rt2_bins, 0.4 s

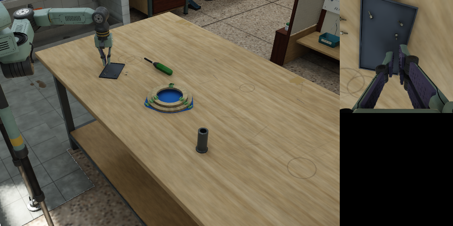R 668 88 49, 0 0 -100, -80 60 0, 9. Base. Camera -43 -1311 927, 49 61 -62, 78 -63 0

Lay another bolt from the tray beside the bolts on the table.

0 123 122 122 128 128 125 235 128 128 128
